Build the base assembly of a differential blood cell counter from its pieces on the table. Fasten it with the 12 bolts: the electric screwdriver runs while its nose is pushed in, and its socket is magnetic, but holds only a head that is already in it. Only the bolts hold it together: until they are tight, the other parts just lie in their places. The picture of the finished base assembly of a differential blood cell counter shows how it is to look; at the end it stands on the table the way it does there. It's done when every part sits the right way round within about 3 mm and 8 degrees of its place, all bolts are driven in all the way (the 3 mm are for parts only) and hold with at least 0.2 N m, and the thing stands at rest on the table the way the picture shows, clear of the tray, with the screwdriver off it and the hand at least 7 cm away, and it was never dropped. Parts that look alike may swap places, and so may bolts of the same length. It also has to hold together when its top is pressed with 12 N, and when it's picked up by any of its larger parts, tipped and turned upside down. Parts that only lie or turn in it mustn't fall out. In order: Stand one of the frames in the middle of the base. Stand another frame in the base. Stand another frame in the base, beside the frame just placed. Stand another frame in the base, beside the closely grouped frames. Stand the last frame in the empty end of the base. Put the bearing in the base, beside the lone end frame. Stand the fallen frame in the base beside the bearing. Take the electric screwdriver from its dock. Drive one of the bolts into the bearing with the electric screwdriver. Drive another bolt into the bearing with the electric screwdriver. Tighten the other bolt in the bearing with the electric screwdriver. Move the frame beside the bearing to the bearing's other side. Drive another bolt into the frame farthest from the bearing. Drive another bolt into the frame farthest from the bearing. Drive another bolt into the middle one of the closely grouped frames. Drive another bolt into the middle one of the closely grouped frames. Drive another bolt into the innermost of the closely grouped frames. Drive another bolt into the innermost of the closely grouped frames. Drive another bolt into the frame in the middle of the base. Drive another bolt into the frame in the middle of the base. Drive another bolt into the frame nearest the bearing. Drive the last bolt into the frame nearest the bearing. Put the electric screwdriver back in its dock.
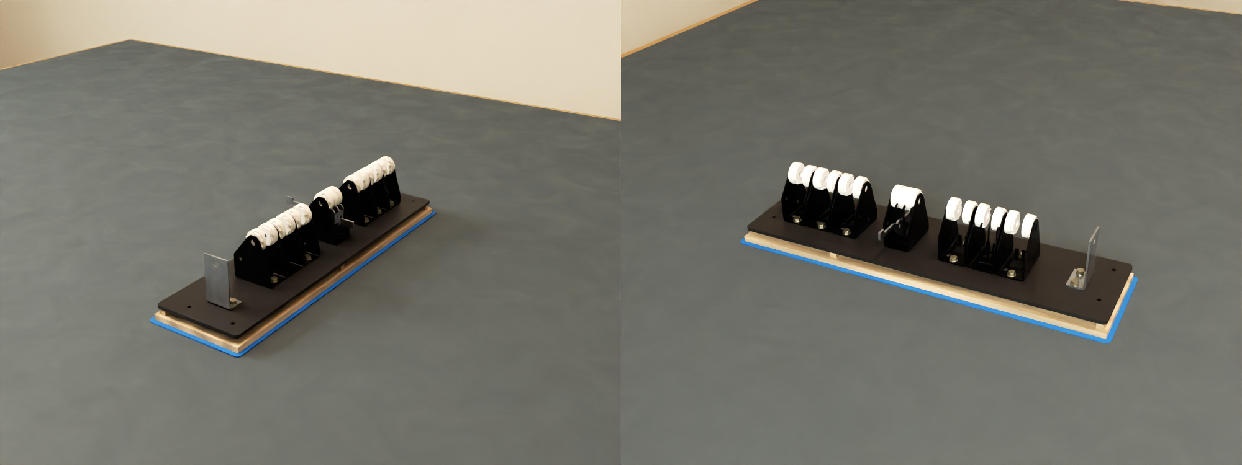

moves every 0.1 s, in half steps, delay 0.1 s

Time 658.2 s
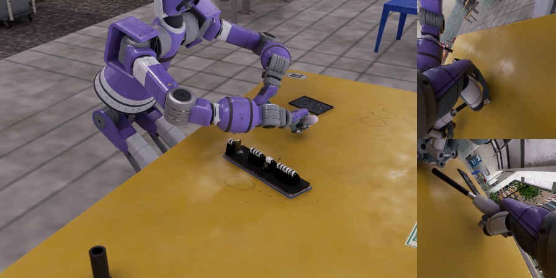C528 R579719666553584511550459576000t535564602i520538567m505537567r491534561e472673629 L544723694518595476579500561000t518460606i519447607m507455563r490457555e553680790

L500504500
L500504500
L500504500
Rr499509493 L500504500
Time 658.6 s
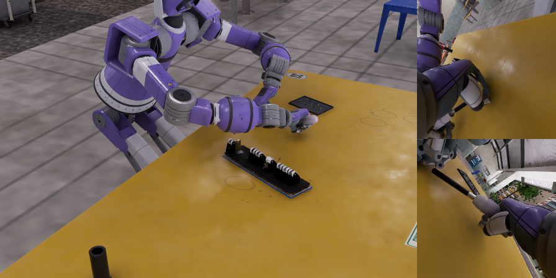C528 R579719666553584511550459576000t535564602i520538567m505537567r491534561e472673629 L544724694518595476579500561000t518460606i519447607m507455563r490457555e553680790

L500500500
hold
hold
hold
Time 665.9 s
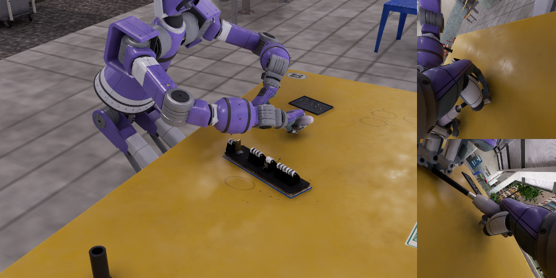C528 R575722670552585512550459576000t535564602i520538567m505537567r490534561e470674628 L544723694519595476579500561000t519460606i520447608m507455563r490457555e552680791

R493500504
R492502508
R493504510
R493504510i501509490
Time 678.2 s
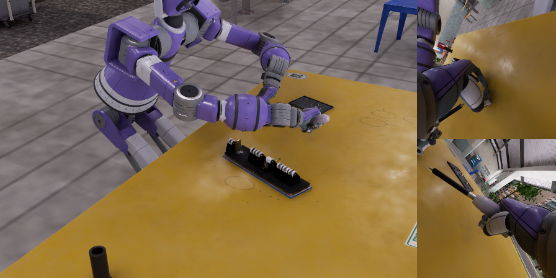C528 R586715657553584511550459576000t535564602i520538567m505537567r491534561e479672634 L544724693519595476579500561000t519463606i520443607m506455563r490457556e552681790

Rm500509492
hold
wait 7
Rm500510492r499510493
hold
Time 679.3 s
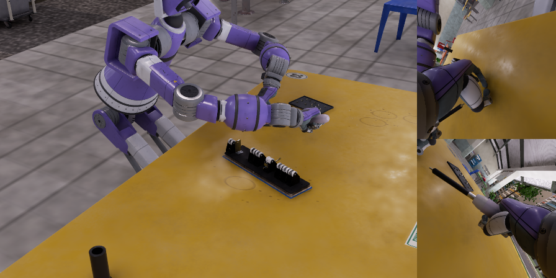C528 R586715657553584511550459576000t535564602i520538567m505537567r491534561e479672634 L544724693519595476579500561000t519463606i520443607m506455563r490457556e552681790

Ri500509490
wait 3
Ri501509490
hold
hold
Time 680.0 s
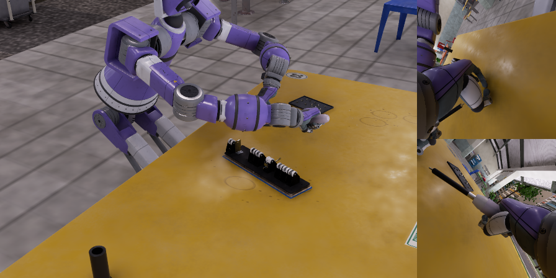C528 R586715657553584511550459576000t535564602i520538567m505537567r490535561e479672634 L544724693519595476579500561000t519463606i520443607m506455563r490457556e552681790

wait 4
Rr499509492
Rm501509492
hold
Ri502509490
hold
hold
Rm499509492
hold
Ri501509490
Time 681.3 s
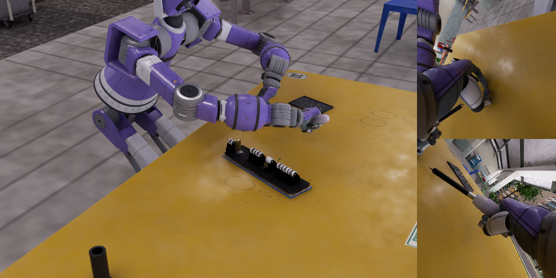C528 R586715657553584511550459576000t535564602i520538567m505537567r490534561e479672634 L544724693519595476579500561000t519463606i520443607m506455563r490457556e552681790

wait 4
Ri500509490m500509491
Li499500502
hold
hold
Li500499501
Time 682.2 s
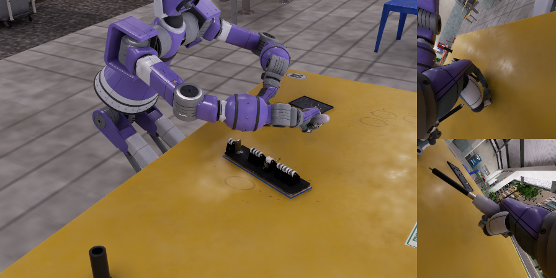C528 R586715657553584511550459576000t535564602i520538567m505537567r490534561e479672634 L544724694518595476579500561000t519463606i519443607m506455563r490457556e552680791

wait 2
Ri501509490
Li500498500
hold
Rm500509492
hold
R503490495 L499494504t500501500
R506476490 L500480508502500499500
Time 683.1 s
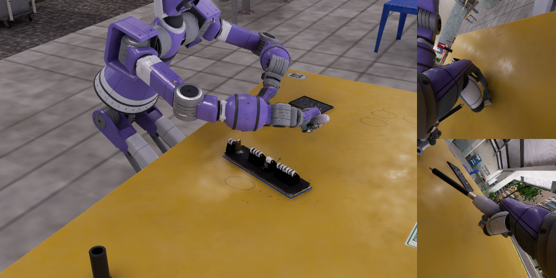C528 R586714657553584511550459576000t535564602i520538567m505537567r490534561e479671634 L544723694519595476579500561000t519463606i519442607m506455563r490457556e552680791

R493458483493496491500 L517472524506498500500m500500502r500501501
R465446479486492479500i502509490 L541480543515496500500m500501505r500501505
R438438471479488469500 L564488559519494501500t499501500i499500500m500500506r500503507
R426440473475484463500 L574492565520494505500m500500506r500502507
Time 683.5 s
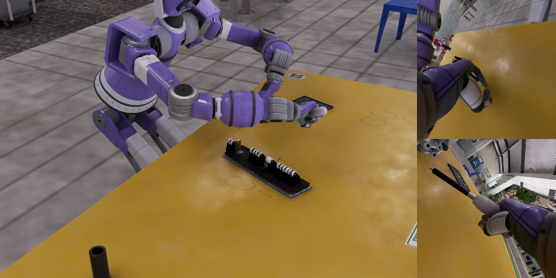C528 R581704653563577506541460582000t535564602i520538567m506537567r490534561e470669626 L551719702519597484578495563000t518464606i519442607m506456568r490459560e553676794

R424442473475482461500 L577492568519494507500t499501501m500500506r500501505
R422442474475482461500 L579492567517494510500m500500502
R420440472474482459500 L579494569513496511500i500499500m500500502
R422444474475482461500i501509490m500510492 L575494568510496514500m500500502r500500501e503480512
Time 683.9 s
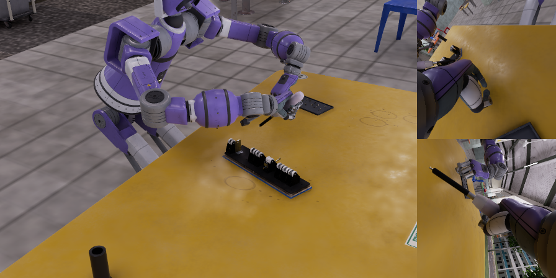C528 R564689646584554502518470594000t535564602i521538567m506537567r490534561e450670619 L569718718511599497576493565002t517465607i518441607m507456573r490460565e553672798

R422444472472480460500 L575494568508496514500m500500502
R424442471475480461500 L574494565506498515500m500500501
R426442471475482461500 L558500552501498512500
R426444471475482461500i500509489r500510493 L539506535500498508500
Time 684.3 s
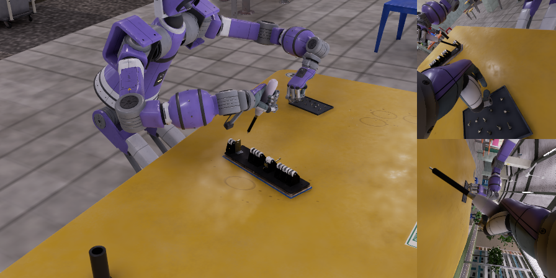C528 R550678641594533504501484599000t535564602i520538567m506537567r490534561e434672616 L581717729502600499575499566002t517465607i518440607m507456574r490460566e554670798

R428450472475482461500 L520508519501500504500
R432458473477484463500 L508504506
R450486478482488472500
R472520489490492486500
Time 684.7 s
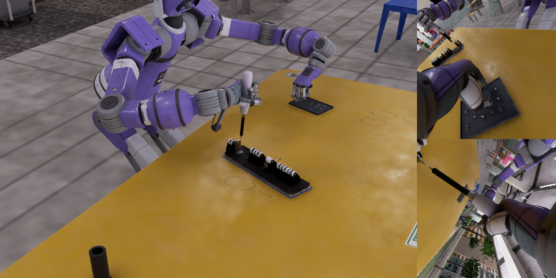C528 R536670636599508512488504599000t535564602i520538567m506537567r491535561e422672617 L584718732500600499575500566002t517465607i518440607m507456574r490460566e554670798

R490542494496496495500 L500502500
R499544498i501509490r499510493
R500528500
R500514500m499509492
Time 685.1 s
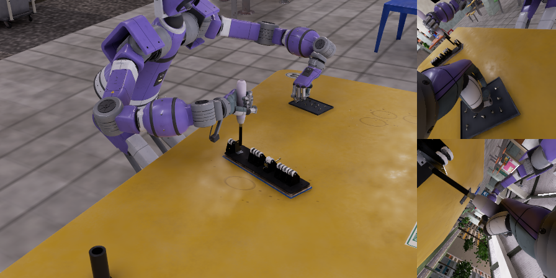C528 R536677636599507513487504599000t535564602i520538567m506537567r491535561e421675618 L584718732500600500575500566002t517465607i518440607m507456574r490460566e554670798

hold
hold
Rr498509493
hold
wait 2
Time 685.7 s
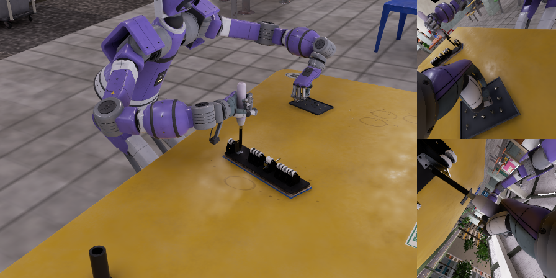C528 R536678636599507513487504599000t535564602i520538567m505537567r490535561e421676619 L584718732500600500575500566002t517465607i518440607m507456574r490460566e554670798

Rm500509492
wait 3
Rr500509492
hold
R500498500501500502500m501509492
hold
hold
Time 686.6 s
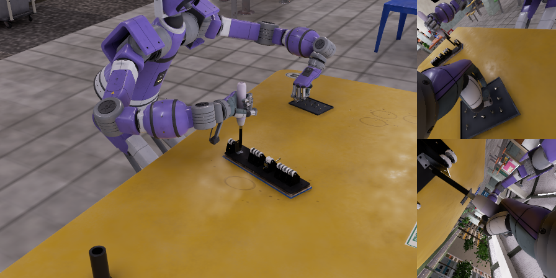C528 R536678636599507513487504599000t535564602i520538567m506537567r491535560e421675618 L584718732500600500575500566002t517465607i518440607m507456574r490460566e554670798

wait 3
Rm499509492r499510493
hold
Ri502509490
hold
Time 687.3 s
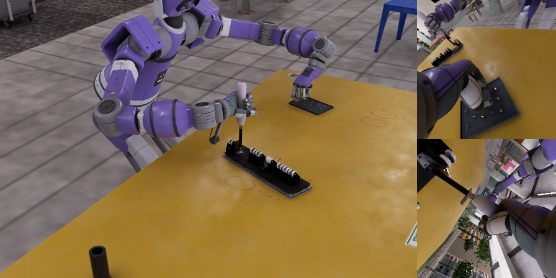C528 R536678636599507513487504599000t535564602i521538567m505537567r491535561e421675618 L584718732500600500575500566002t517465607i518440607m507456574r490460566e554670798

hold
hold
Ri501509490
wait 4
Rm500509492
hold
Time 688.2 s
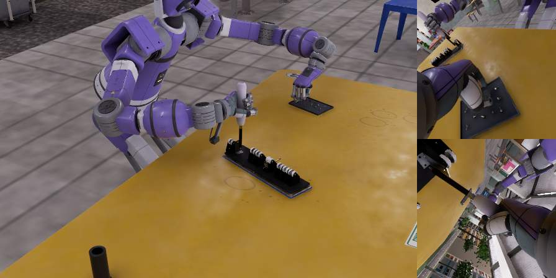C528 R536678636599507513487504599000t535564602i520538567m505537567r491535561e421675618 L584718732500600500575500566002t517465607i518440607m507456574r490460566e554670798

Ri500509490
hold
Rr498509493
hold
L499500502t500501500
Ri501509490 L491506511499504502500
L484512519499510502500i500499501
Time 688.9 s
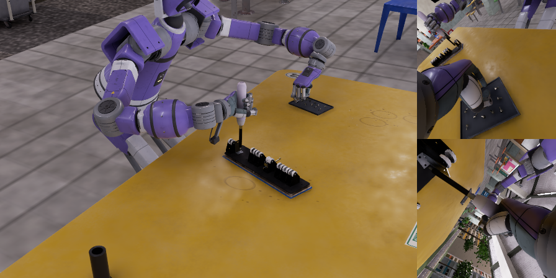C528 R536678636599507513487504599000t535564602i520538567m505537567r490535561e421675618 L583719733500600499576500565002t517466607i518440607m507456574r490460566e554670798

L483518521499510502500
Rr500510493 L488520516499508502500i500499500
L493520510
L497516503
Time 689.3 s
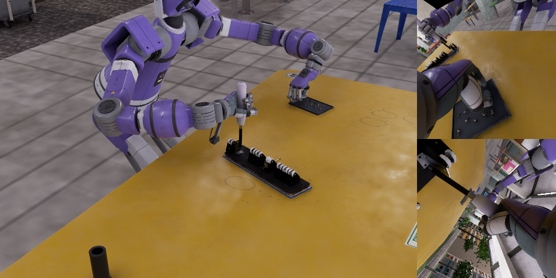C528 R536678636599507513487504599000t535564602i520538567m505537567r490535561e421675618 L581722736498600498579502561003t517466607i518439608m507456574r490460566e553672801

L500510500
hold
Rr499509492 L500504500
Li499499501
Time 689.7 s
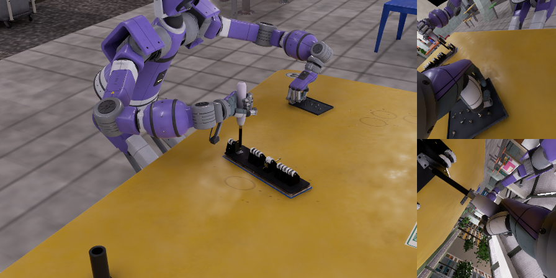C528 R536678636599507513487504599000t535564602i520538567m505537567r491535561e421675618 L580723736498600498579503561003t517466607i519440607m507456574r490460566e553672800

hold
Li499499502
Ri502509490
Lt500499500i499500502
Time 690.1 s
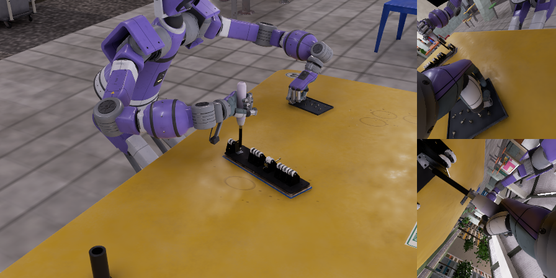C528 R536678636599507513487504599000t535564602i520538567m505537567r491535560e421675618 L580723736498600498579503561002t517466607i518440608m507456574r490460566e553672800

Lt500498499i500501500
Ri501509490 Lt501496498i501503499m500500498r500500498
Lt501496498i501504498m500500497r500500497
Lt500496498m500500497r500500497
L501504502m500500497r500500497
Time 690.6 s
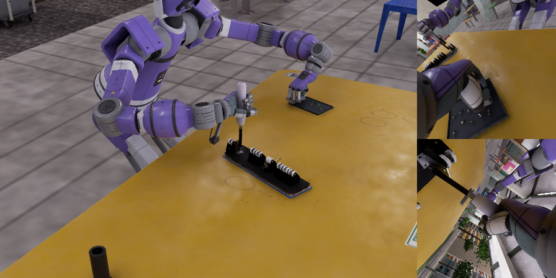C528 R536678636599507513487504599000t535564602i520538567m505537567r491535560e421675618 L580723736498600498579503561000t518462605i519443606m507456571r490460563e553672800

Lt500499500m500500497r500500497
Rr499510493 Lt500499500i500502500m500500497r500500497
Lt500499500m500500497r500500497
L500500500500500500500i500503500m500500497r500499497
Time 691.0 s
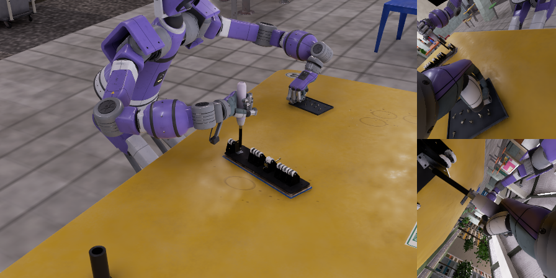C528 R536678636599507513487504599000t535564602i520538567m505537567r491535561e421675618 L580723736498600498579503561000t518460604i519444606m507456567r490459559e553672800

Lt500498500m500500497r500499497
Lm500500497
Ri500509490 Lt500497499i500502499r500499498
Li500503499m500499498
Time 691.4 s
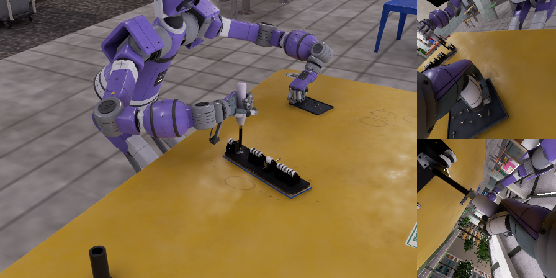C528 R536678636599507513487504599000t535564602i520538567m505537567r491535561e421675618 L580723736498600498579503561000t518460605i519445607m507456564r490458557e553672800

Lt500498499r500499499
Lt500499500i500501500m500500501r500499501
Ri501509490 Lm500501503r500500502
Lt500500501m500501504r500501504
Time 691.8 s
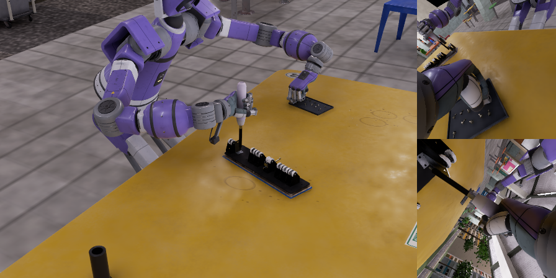C528 R536678636599507513487504599000t535564602i520538567m505537567r491535561e421675618 L580723736498600498579503561000t518460605i519445607m507456565r490457557e553672800

L501504502m500500504r500502504
L501506502t500499500m500500504r500501504
Lt500497499i500503499m500500501r500500501
Lt501497498m500500498r500499498
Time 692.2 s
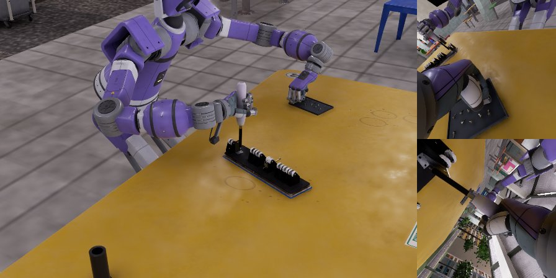C528 R536678636599507513487504599000t535564602i520538567m505537567r491535561e421675618 L580723736498600498579503561000t518460606i519445607m507456569r490459561e553672800

hold
Li501504498m500500497r500499497
Lm500500497r500499497
hold
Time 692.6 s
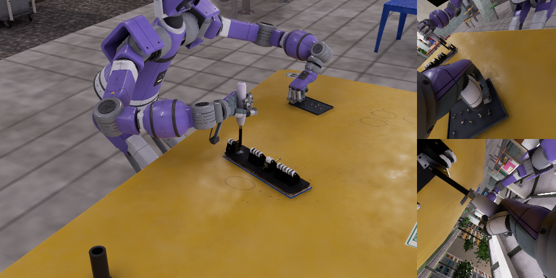C528 R536678636599507513487504599000t535564602i520538567m505537567r491535561e421675618 L580723736498600498579503561000t518459605i519446607m507456565r490457557e553672800

Lt500497499m500499498
hold
Rm501509491
Ri502509490
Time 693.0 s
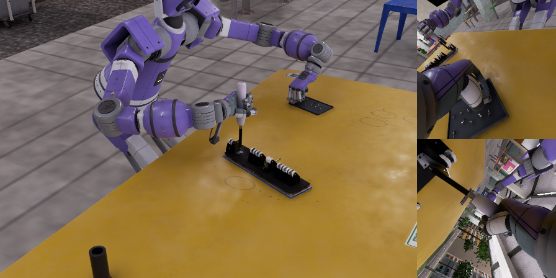C528 R536678636599507513487504599000t535564602i520538567m506537567r491535561e421675618 L580723736498600498579503561000t518459605i519446607m507455563r490457556e553672800

hold
Rm500509492
hold
Ri501509490
hold
Rm499509492
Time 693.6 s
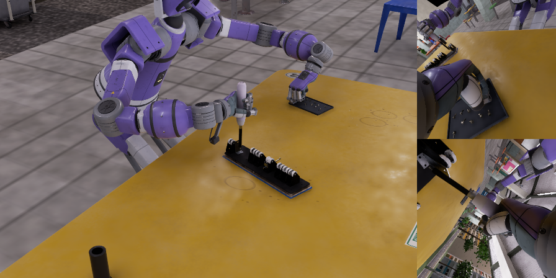C528 R536678636599507513487504599000t535564602i520538567m506537567r491535561e421675618 L580723736498600498579503561000t518459605i519446607m507455563r490457556e553672800

hold
Lt499498499
hold
Ri500509490r498509493
Lt500498499
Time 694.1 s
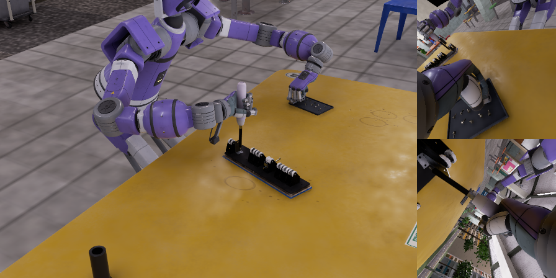C528 R536678636599507513487504599000t535564602i520538567m505537567r490535561e421675618 L580723736498600498579503561000t518459605i519446607m507455563r490457556e553672800

hold
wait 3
Rr500509493
hold
Ri501509490
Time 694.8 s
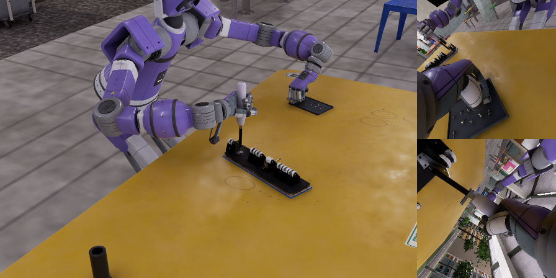C528 R536678636599507513487504599000t535564602i520538567m505537567r490535561e421675618 L580723736498600498579503561000t518459605i519446607m507455563r490457556e553672800

hold
hold
Rm500510492
hold
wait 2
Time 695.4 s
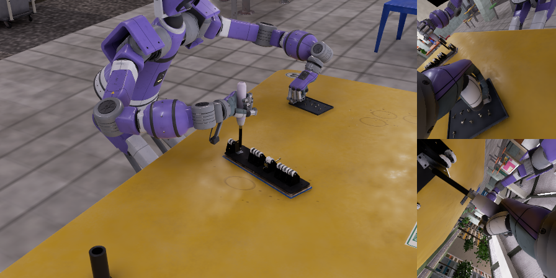C528 R536678636599507513487504599000t535564602i520538567m505537567r490535561e421675618 L580723736498600498579503561000t518459605i519446607m507455563r490457556e553672800

hold
Ri502509490
hold
hold
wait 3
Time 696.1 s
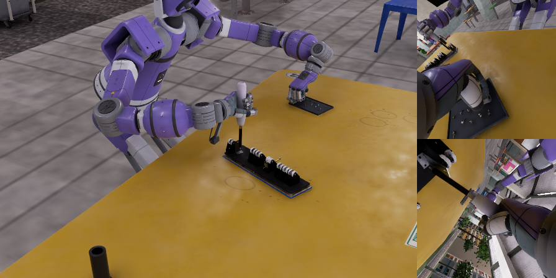C528 R536678636599507513487504599000t535564602i521538567m505537567r491535561e421675618 L580723736498600498579503561000t518459605i519446607m507455563r490457556e553672800

hold
Ri501509491
hold
hold
Ri500509490
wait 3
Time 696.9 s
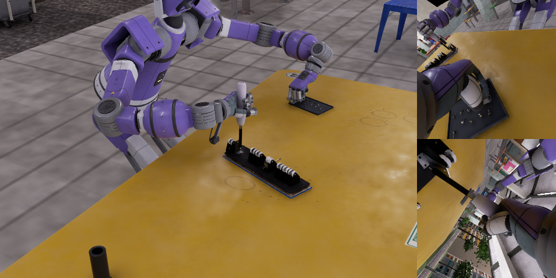C528 R536678636599507513487504599000t535564602i520538567m505537567r491535561e421675618 L580723736498600498579503561000t518459605i519446607m507455563r490457556e553672800

Lt500498500
hold
Ri501509490
hold
Rr499509492 Li501505497
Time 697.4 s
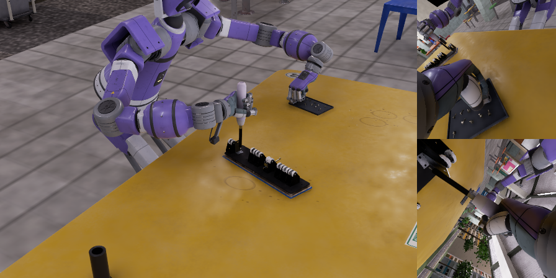C528 R536678636599507513487504599000t535564602i520538567m505537567r491535561e421675618 L580723736498600498579503561000t518459606i519446607m507455563r490457556e553672800

L501506502
hold
hold
hold
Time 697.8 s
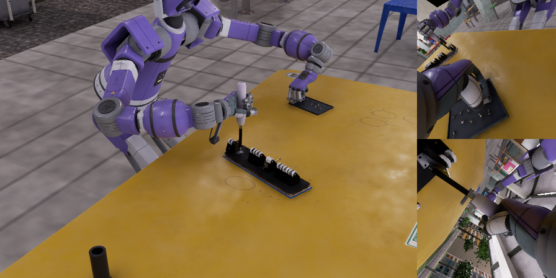C528 R536678636599507513487504599000t535564602i520538567m505537567r490535560e421675618 L580723736498600498579503561000t518459606i519446607m507455563r490457556e553672800

hold
hold
hold
hold
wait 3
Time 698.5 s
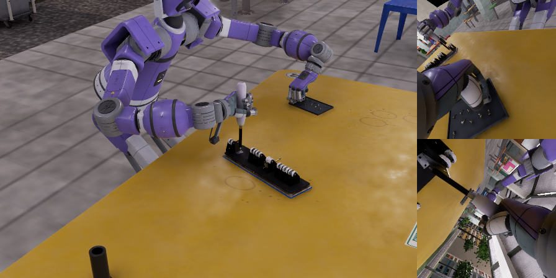C528 R536678636599507513487504599000t535564602i520538567m505537567r490535560e421675618 L580723736498600498579503561000t518459606i519446607m507455563r490457556e553672800

hold
Ri502509490
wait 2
Rr499510493
Rm500509492
